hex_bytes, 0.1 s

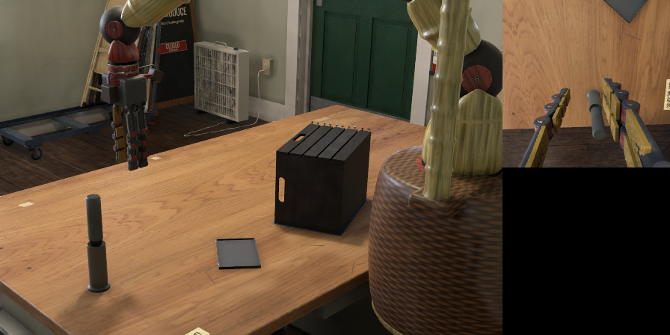R -257 510 1468, 1 100 1, 70 0 -71, 50. Base. Camera 778, 0 34 94, 100 -1 0

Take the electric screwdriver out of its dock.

6E67FF80B8098077109FB800800800
